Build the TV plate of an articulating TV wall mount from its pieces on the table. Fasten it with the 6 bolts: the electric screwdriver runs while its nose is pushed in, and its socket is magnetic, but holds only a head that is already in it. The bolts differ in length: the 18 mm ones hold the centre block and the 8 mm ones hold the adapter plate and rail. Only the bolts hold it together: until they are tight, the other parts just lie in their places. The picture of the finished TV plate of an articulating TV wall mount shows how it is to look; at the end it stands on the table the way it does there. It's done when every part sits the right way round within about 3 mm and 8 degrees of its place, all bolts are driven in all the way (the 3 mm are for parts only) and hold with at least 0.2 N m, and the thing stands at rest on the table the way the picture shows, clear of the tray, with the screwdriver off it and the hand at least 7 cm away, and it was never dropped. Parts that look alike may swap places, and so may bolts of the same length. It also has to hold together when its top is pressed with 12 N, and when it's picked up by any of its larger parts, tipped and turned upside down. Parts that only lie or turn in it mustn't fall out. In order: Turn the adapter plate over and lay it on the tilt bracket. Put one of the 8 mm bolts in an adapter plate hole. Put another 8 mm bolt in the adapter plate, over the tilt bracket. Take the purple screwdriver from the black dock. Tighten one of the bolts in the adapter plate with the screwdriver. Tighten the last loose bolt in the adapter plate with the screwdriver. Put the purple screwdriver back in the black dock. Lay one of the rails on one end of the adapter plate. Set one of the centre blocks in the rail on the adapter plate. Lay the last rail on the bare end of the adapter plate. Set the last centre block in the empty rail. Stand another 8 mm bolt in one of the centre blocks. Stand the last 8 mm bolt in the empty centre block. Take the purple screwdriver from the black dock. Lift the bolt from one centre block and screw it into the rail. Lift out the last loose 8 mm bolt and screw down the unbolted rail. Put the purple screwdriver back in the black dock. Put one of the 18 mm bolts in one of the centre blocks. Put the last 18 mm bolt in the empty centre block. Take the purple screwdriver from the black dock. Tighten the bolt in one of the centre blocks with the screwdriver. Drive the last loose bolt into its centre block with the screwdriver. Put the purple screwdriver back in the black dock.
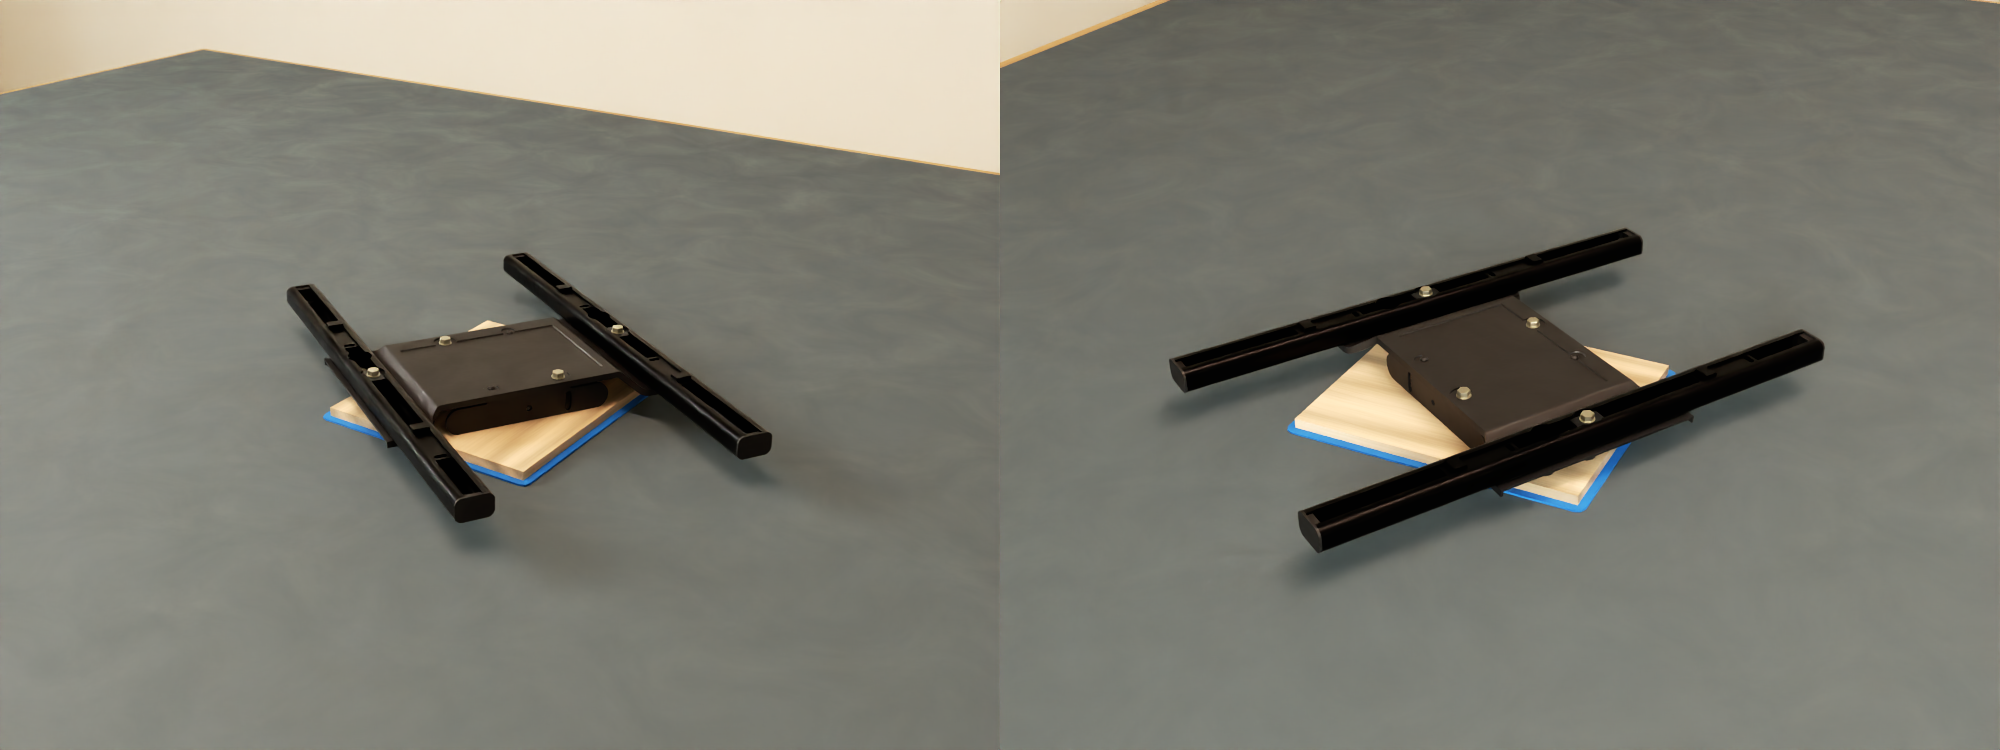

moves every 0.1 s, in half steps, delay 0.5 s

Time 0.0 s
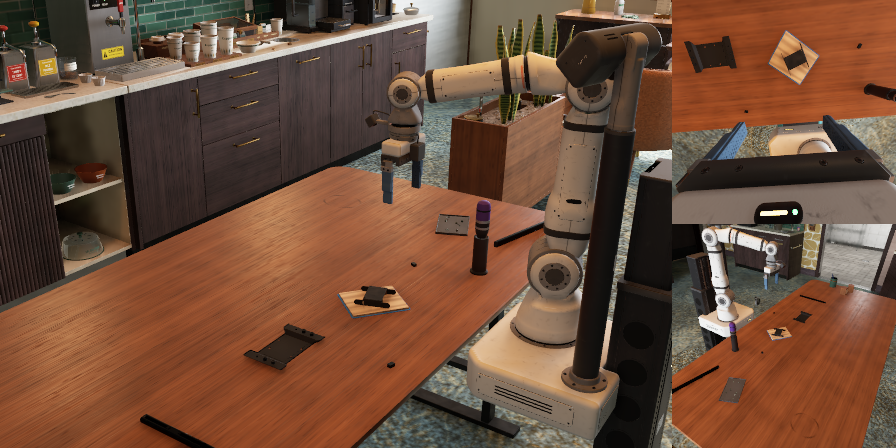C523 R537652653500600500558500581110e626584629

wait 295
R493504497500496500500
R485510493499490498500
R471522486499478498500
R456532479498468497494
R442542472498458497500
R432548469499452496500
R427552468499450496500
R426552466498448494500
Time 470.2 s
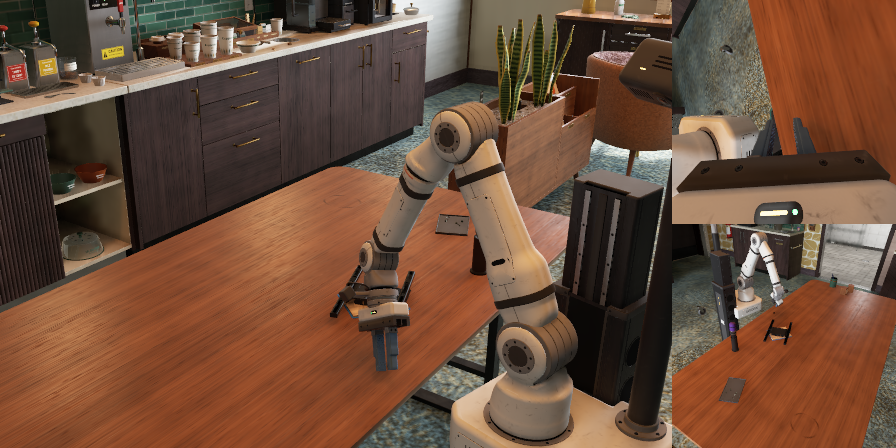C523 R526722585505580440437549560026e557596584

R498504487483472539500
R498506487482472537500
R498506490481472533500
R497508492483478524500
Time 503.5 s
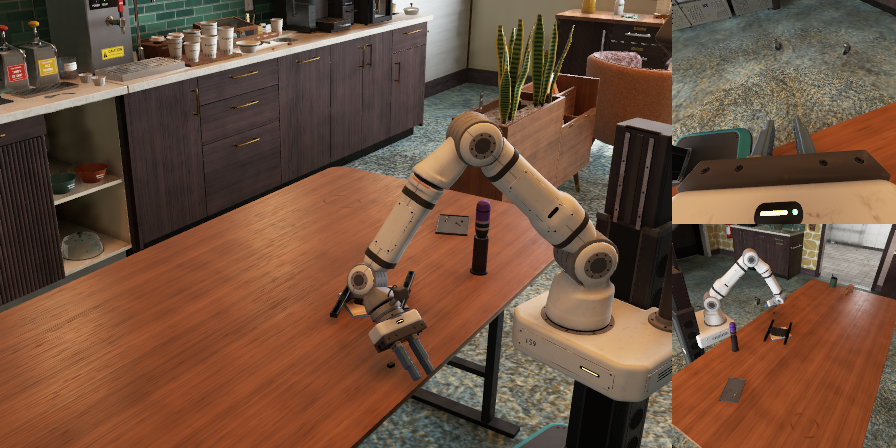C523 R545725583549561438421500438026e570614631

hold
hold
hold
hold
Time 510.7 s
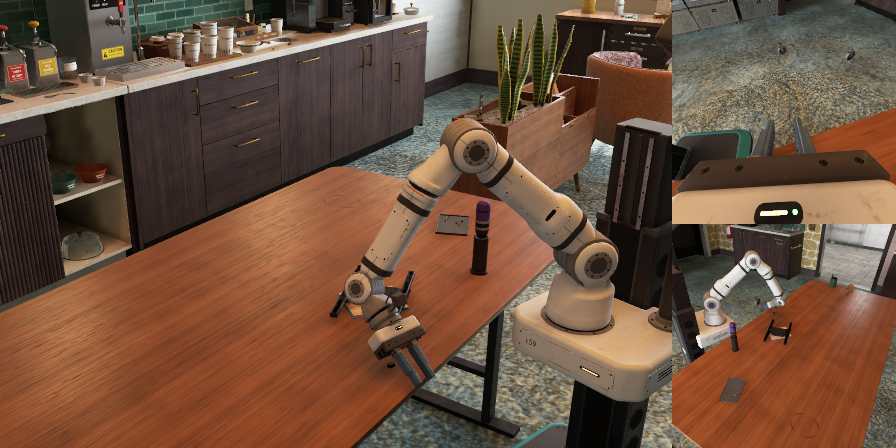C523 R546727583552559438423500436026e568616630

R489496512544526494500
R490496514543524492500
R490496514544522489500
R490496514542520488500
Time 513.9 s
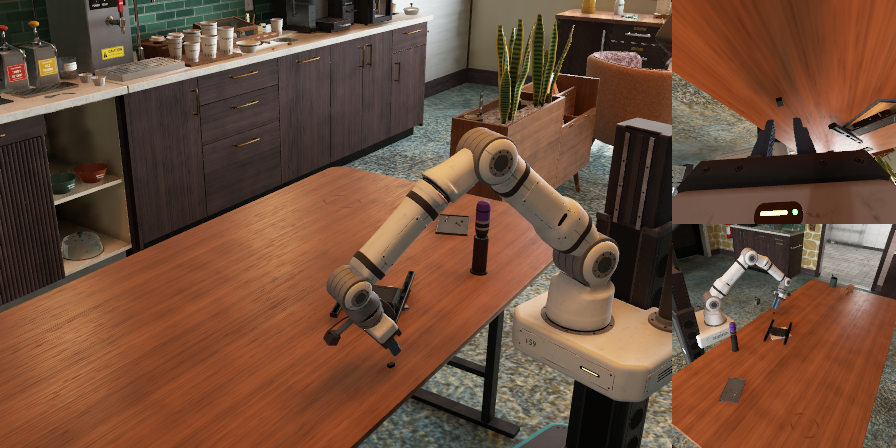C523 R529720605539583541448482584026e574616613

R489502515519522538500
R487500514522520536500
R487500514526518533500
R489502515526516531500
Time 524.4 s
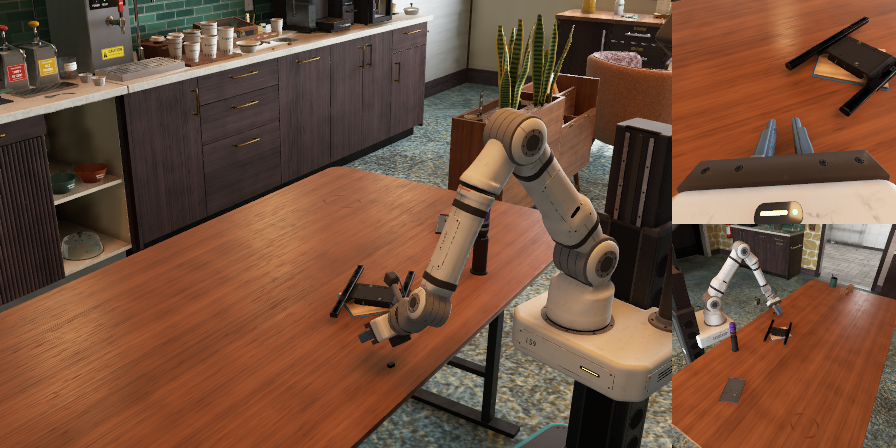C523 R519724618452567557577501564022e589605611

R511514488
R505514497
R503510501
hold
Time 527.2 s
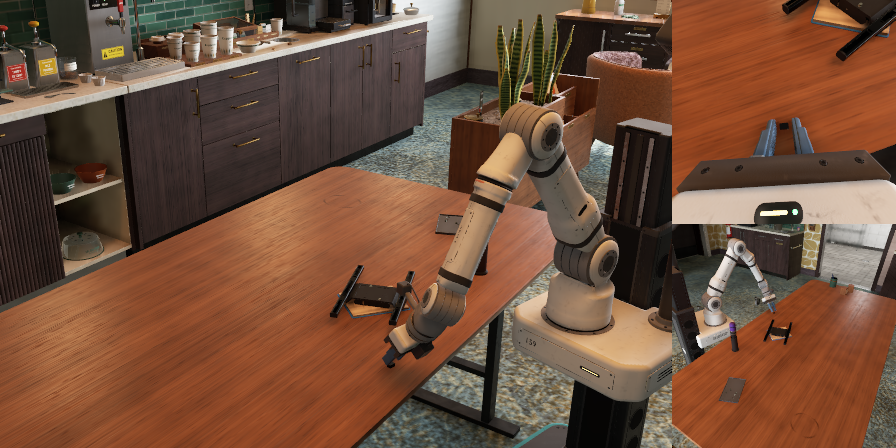C523 R530727604462581545577500563022e594603609

hold
hold
hold
hold
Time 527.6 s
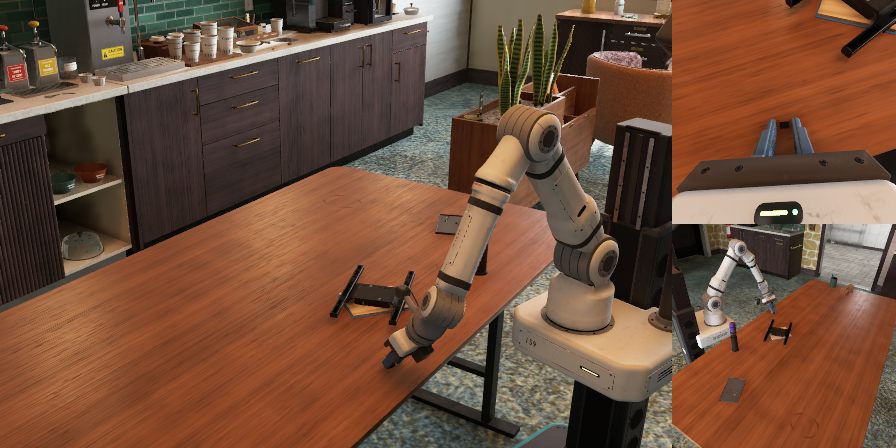C523 R530730604462582544576500565022e593604609

hold
hold
hold
R500500500500500500478
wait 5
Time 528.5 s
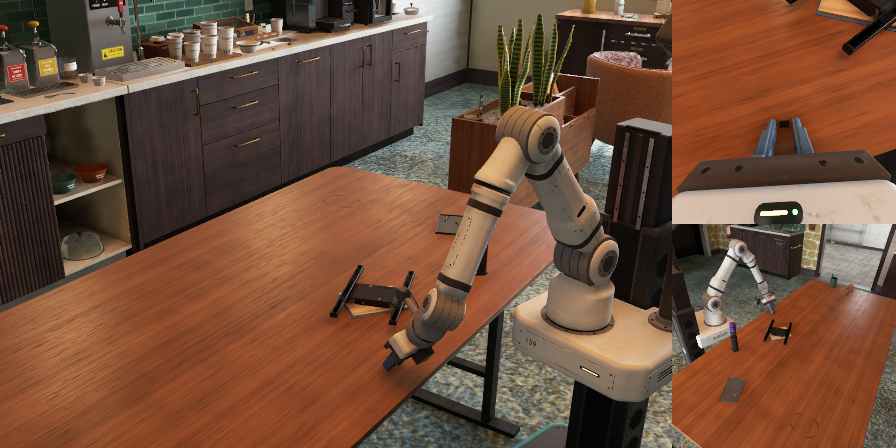C523 R530731604462582544576500565022e592604608

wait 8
R500500500498500497500
R500498500494500495500
R501498502488500489500
R501498502481500484500
R498498501476500480500
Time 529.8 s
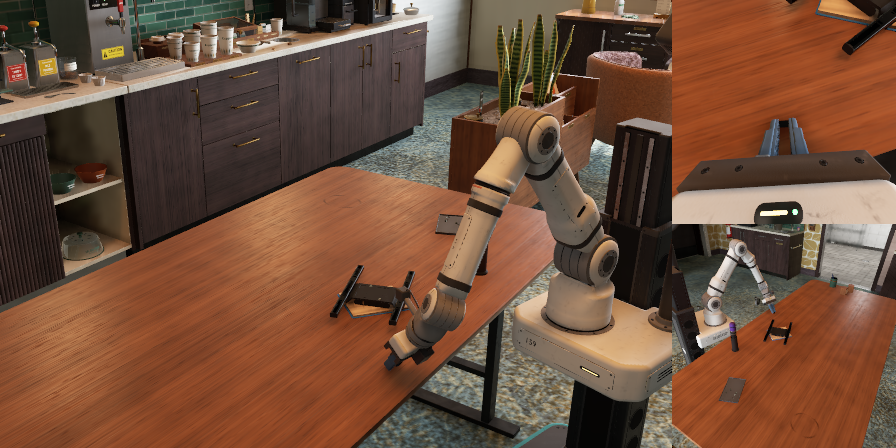C523 R530731604462582544576500565013e592604608

R498498501475500478500
R500498500475500478500
R500498500476500480500
R498498501476500480500
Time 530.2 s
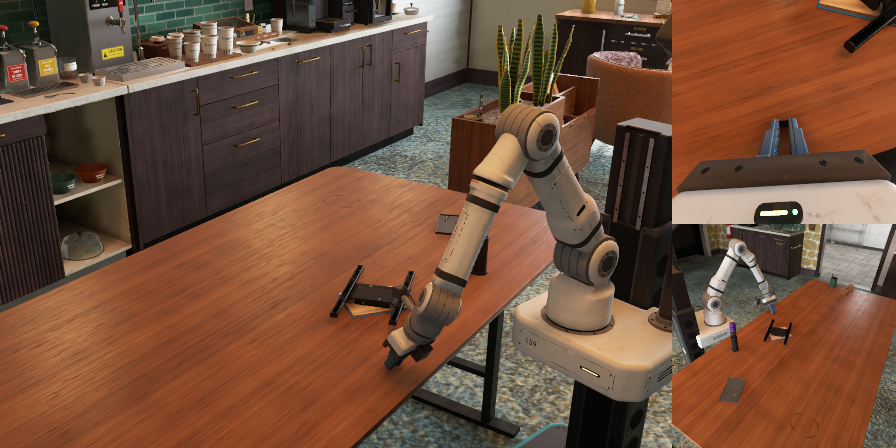C523 R530730604468587537576500565013e592603612

R498498501478498479500
R500498500477498477500
R500498500475500478500
R500500500474500477500
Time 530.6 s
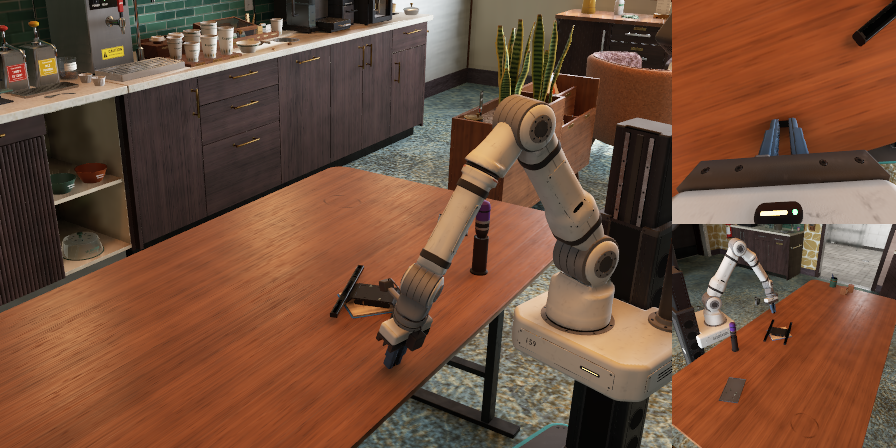C523 R530730604480595523576500565013e592601617

R498500501472500473500
R500500500468500471500
R501500502465500471500
R501500502464500469500
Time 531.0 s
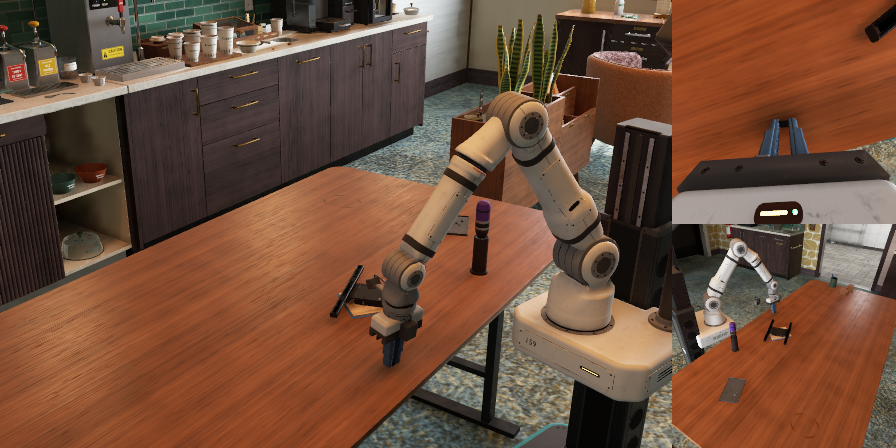C523 R530730604494600507575500566013e590601623

R500502500463500467500
R497502499465500471500
R500500500470500474500
R500500500479500480500
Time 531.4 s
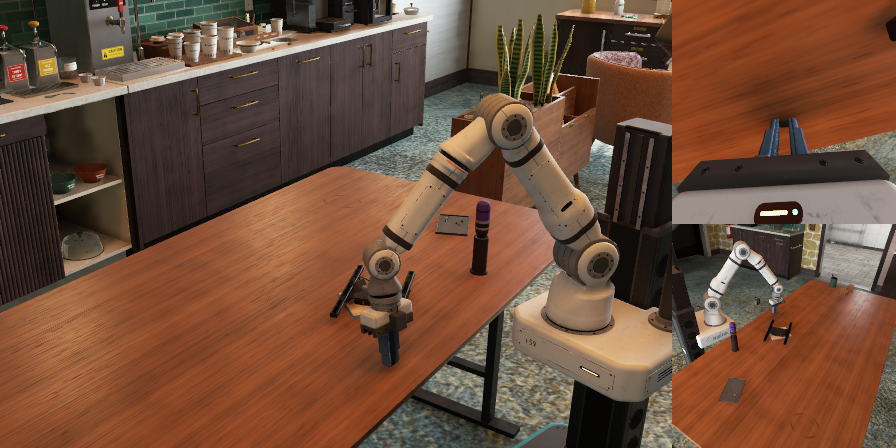C523 R530730604515597483576500565013e582604630

R500504500486500487500
hold
R500502500499500498500
hold
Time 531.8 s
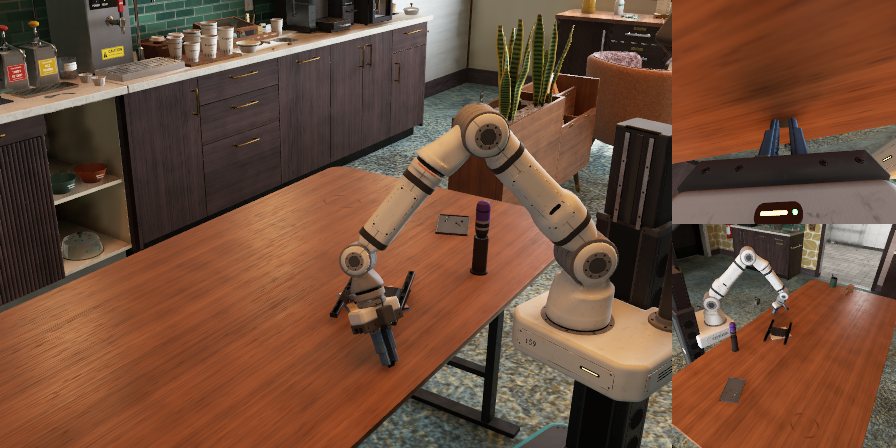C523 R529730604533586461576501565013e573611635

hold
hold
hold
hold
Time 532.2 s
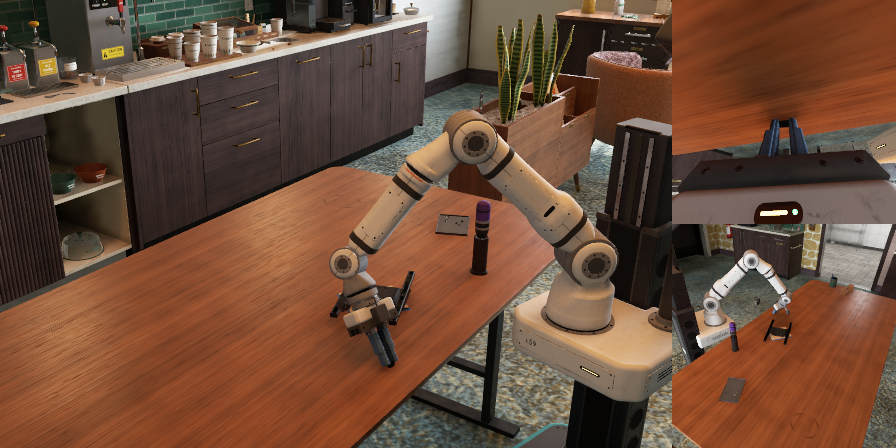C523 R529730604538581455576500565013e569614637

hold
R500504500501500502514
R500504500501500502508
hold
R503500501
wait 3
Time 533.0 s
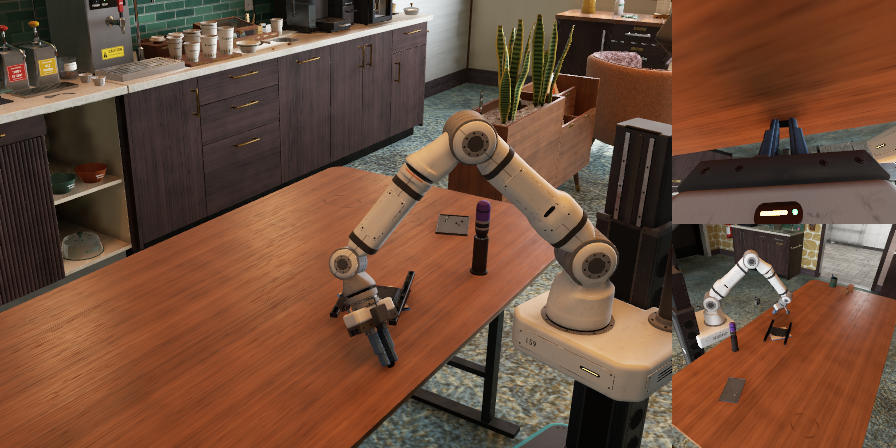C523 R529730604538581456576500566014e569614637

hold
hold
hold
hold
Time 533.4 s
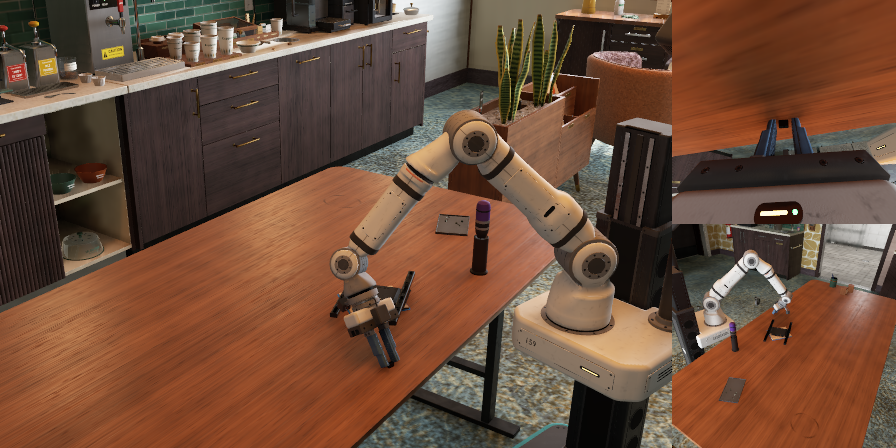C523 R529731604538581456576500566021e570614637

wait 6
R500494500
R500486500
R500480500500496500500
R500480500504490502500
R500486500506480505500
R500494500508470509494
R500498500509460513500
R500498500510454515500
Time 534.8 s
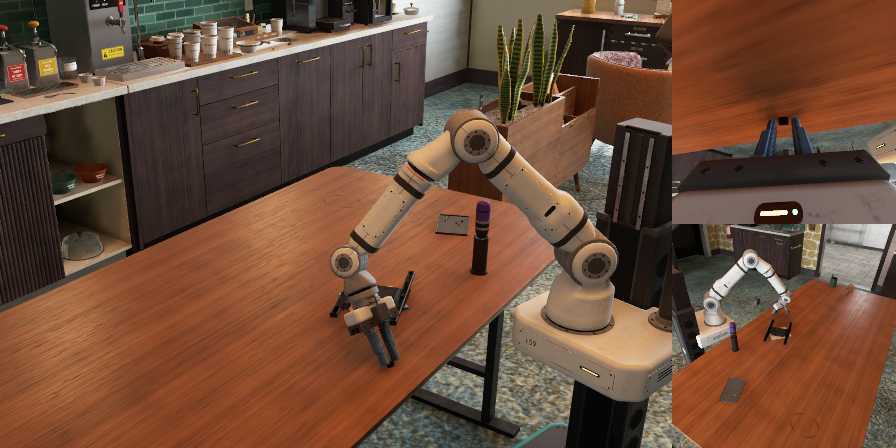C523 R530729604538581456575500566021e570613637

R502496499510450518500
R500498500510450518500
R500498500508450519500
R500496500505450518500
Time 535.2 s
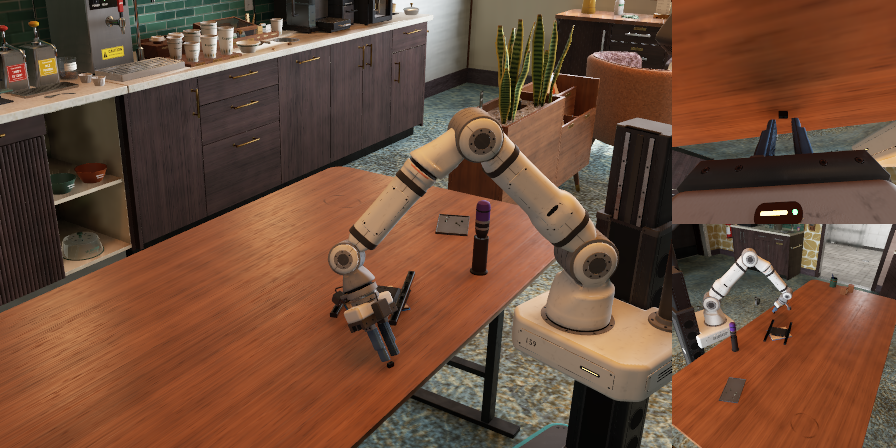C523 R529727604540585466564500577019e572612635

R500496500504450519500
R500496500502450520500
R500496500499450520500
R501496502499450520500
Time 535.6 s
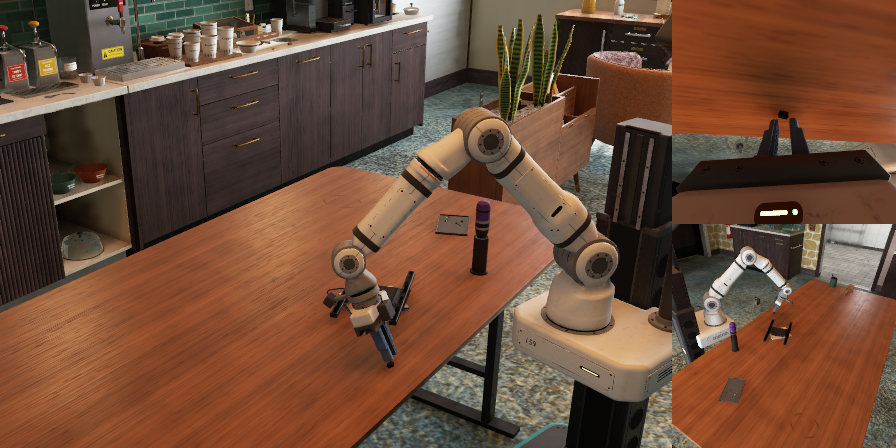C523 R530726604538591486534500594015e574611629

R500496500496452519500
R502498499495452518500
R500496500494450519500
R500496500493450517500
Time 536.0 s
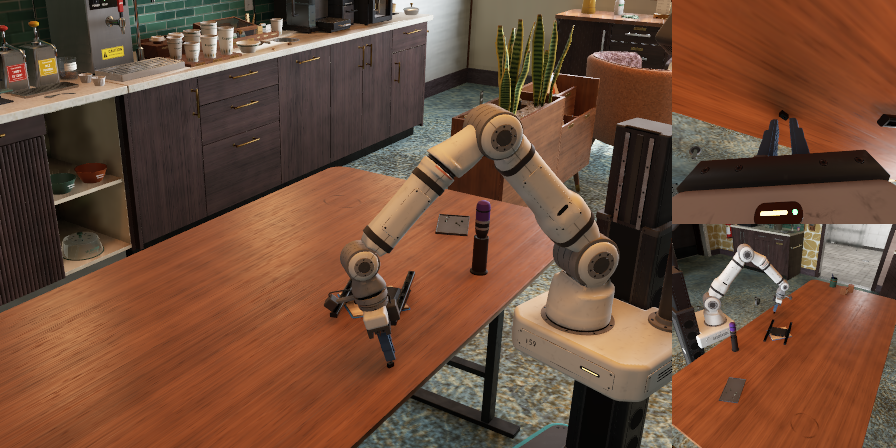C523 R529726604528596500499501600015e579608625

R500496500491456516500
R498498501492462513500
R500504500492472510500
R500508500495482506500
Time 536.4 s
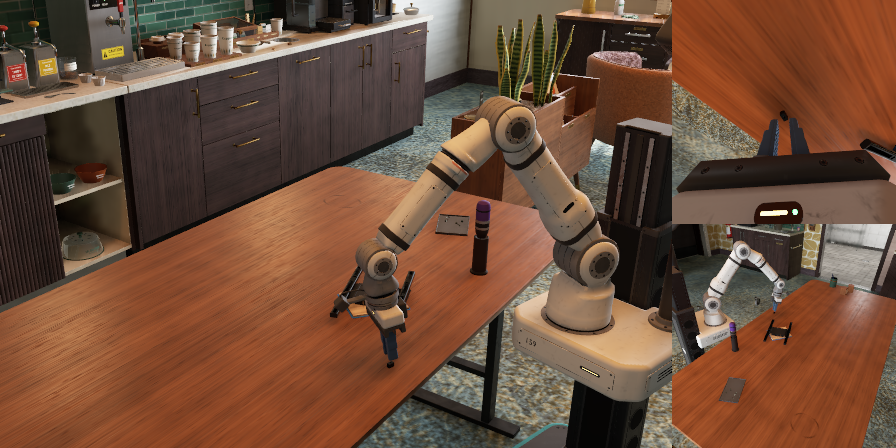C523 R530725604514599504465501594015e584604625

R500514500
R499514498
R500510500500500500500
hold
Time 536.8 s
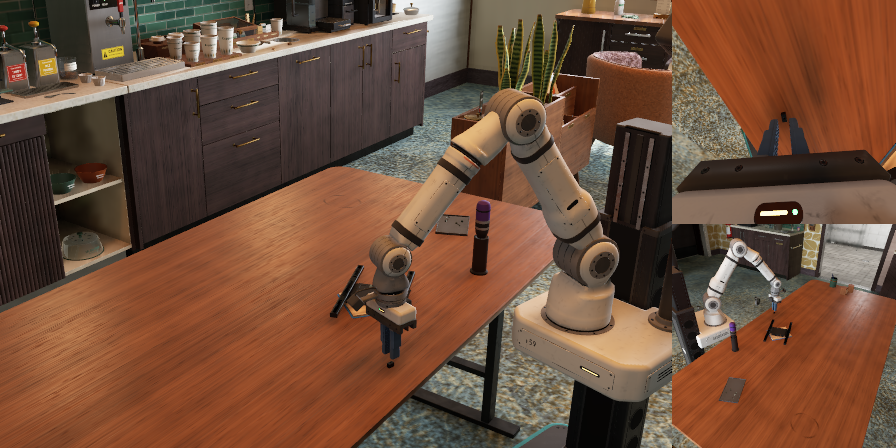C523 R529725604502600501439500579015e589600626

hold
hold
hold
hold
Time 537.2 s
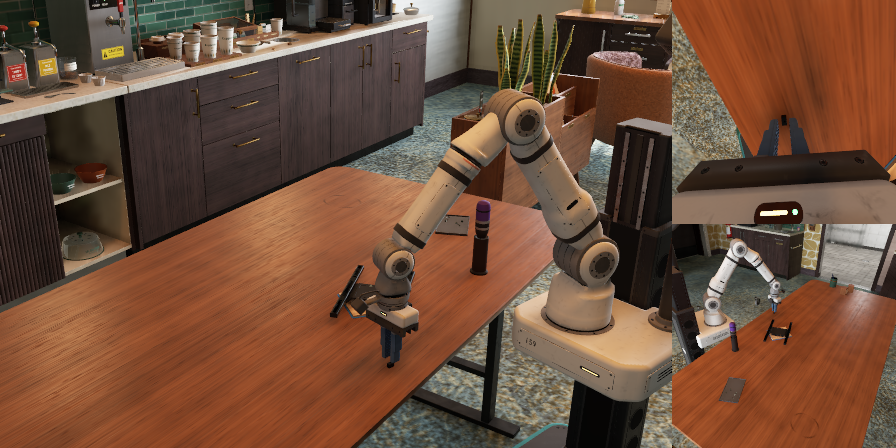C523 R529727604500600500435500576015e589601626

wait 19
R500502500500498500500
R500506500
R502510499500496500500
R502512499502496499500
R500512500
R498508501
hold
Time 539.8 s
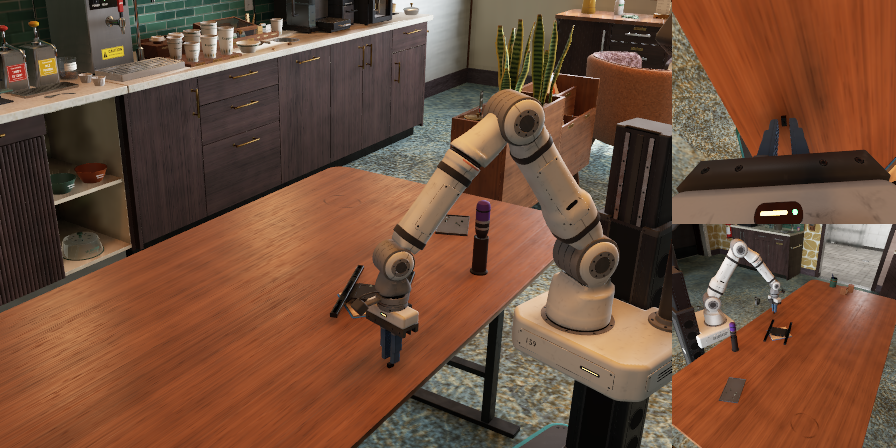C523 R529728604500600500434500575015e589601626

hold
hold
hold
hold
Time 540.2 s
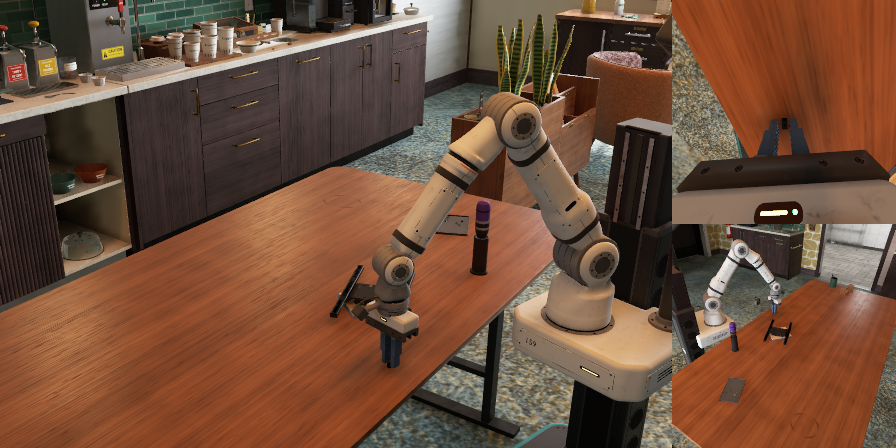C523 R529730604501600500433500574015e587602625

hold
hold
hold
R500500500500500500485
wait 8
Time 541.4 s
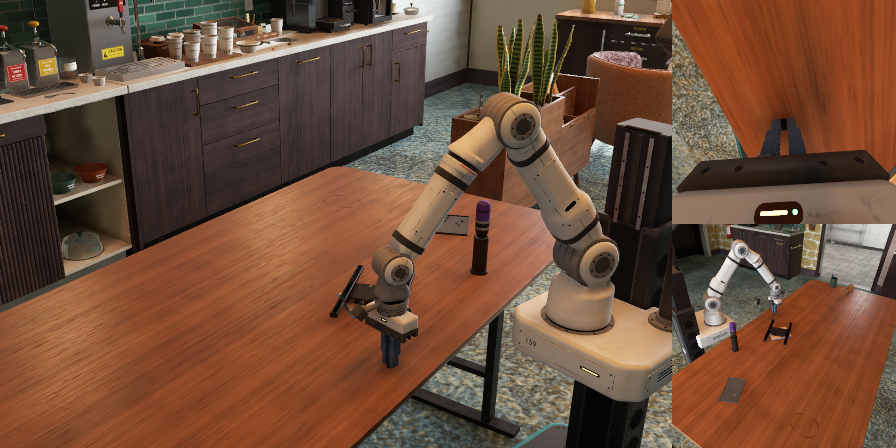C523 R529730604501600500433500574007e587602625

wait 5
R501490502
R501478502
R501468504500504500500
R498466511500510500500
R494474523500520500500
R488482532500532500500
R485488545500542500500
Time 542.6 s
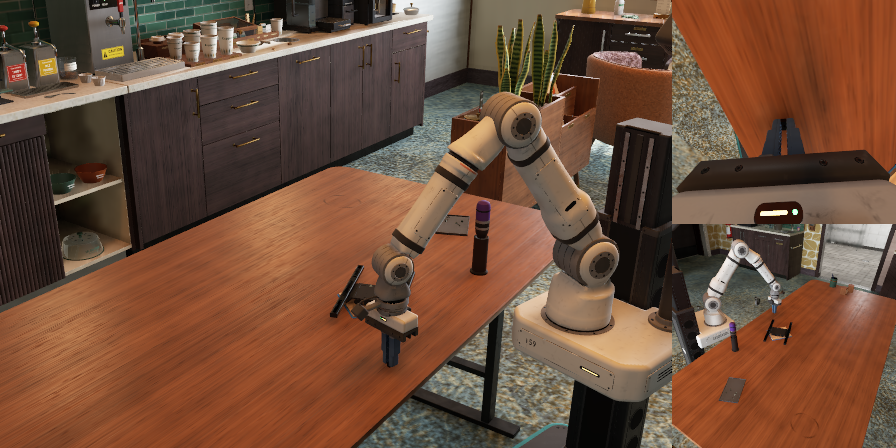C523 R529729604501600500433500574007e587602625

R483486553500550500500
R483484556500554500500
R484482555500554500500
R483486556501554502500
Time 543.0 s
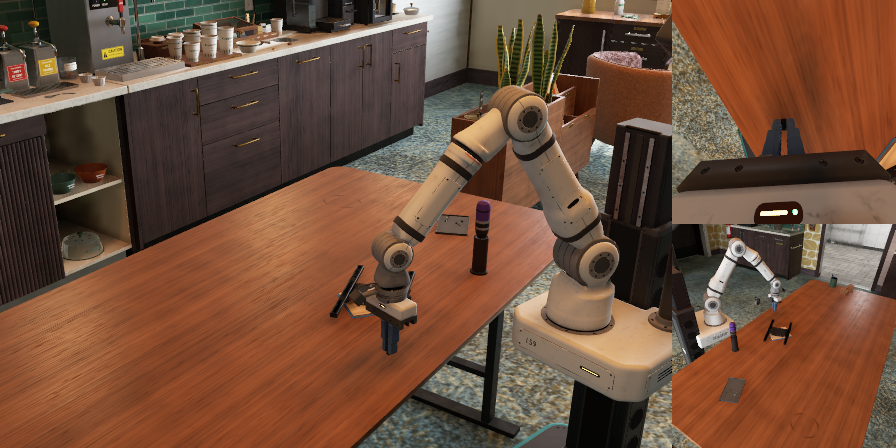C523 R528723608501600500443500582007e591599628

R483488560501554502500
R482488559500554500500
R485488556500552500500
R486486554500552500500
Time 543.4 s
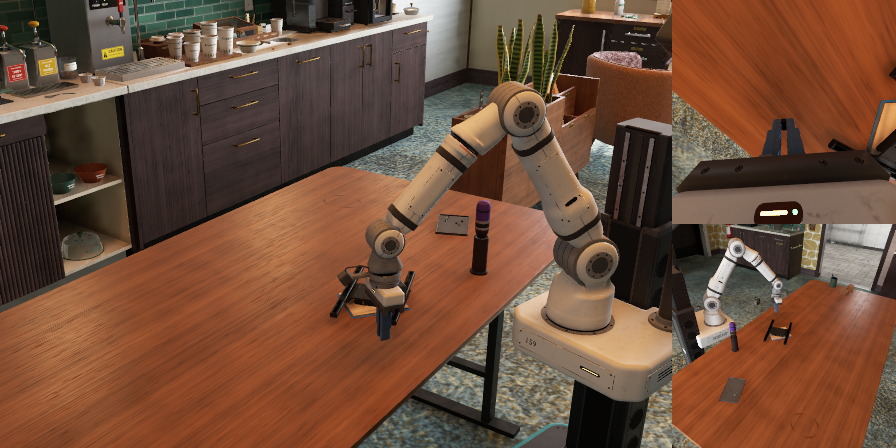C523 R526721618501600500472501596007e591598632

R486484554502554499500
R484486555502554499500
R484490557500554500500
R484494557500554500500
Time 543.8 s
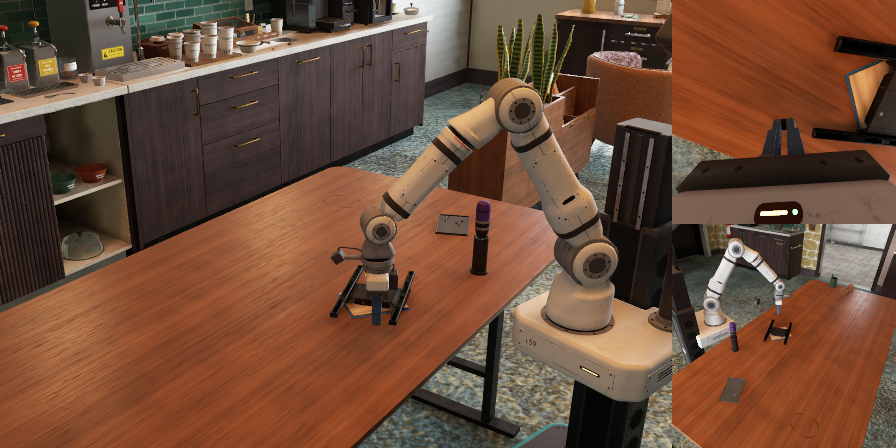C523 R522718631500600499514500599007e591597639

R483494556500554500500
R483500556501554502500
R483502560501554502500
R483504560500552500500
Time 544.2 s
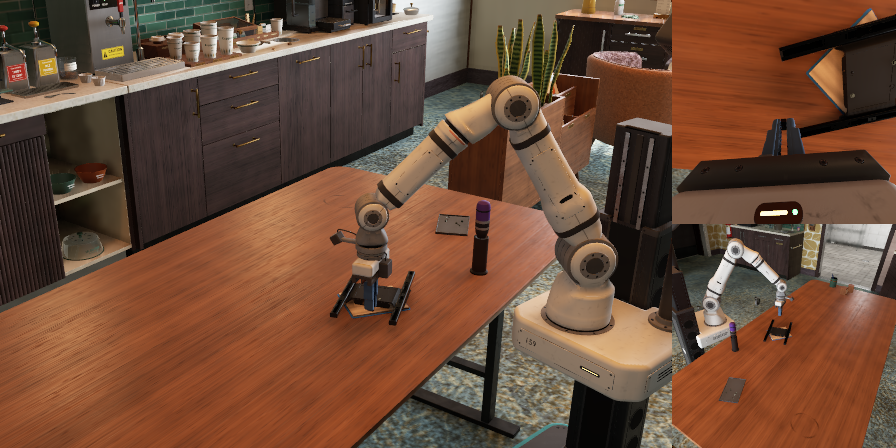C523 R519715642501600500550500587007e591597644

R484502557500552500500
R485502556500554500500
R484502557500554500500
R484504557500554500500
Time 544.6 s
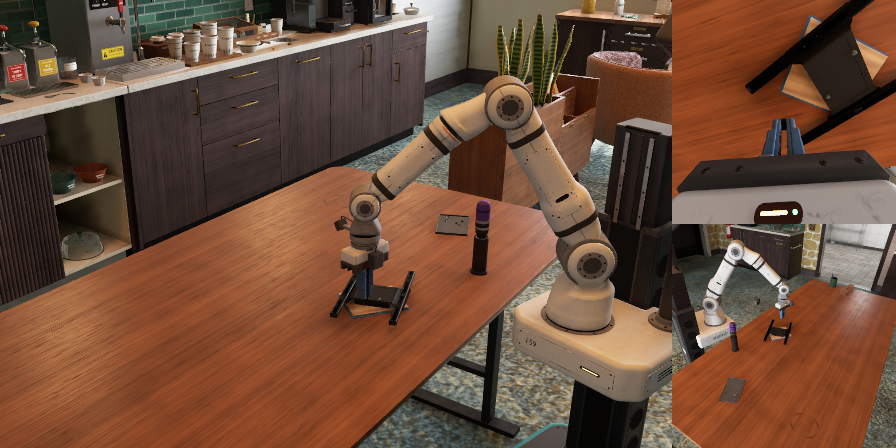C523 R516715652500600500576500565007e589598647

R483506556502554499500
R484502555503552501500
R486500554501550502500
R489502547500544500500
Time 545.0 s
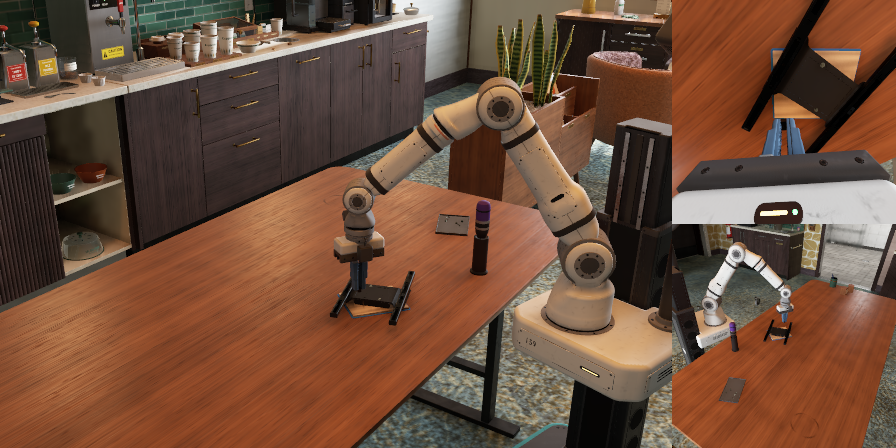C523 R513715664500600499594500533007e587600652

R490508538500536500500
R492516523500524500500
R498524511501512502500
R501524504
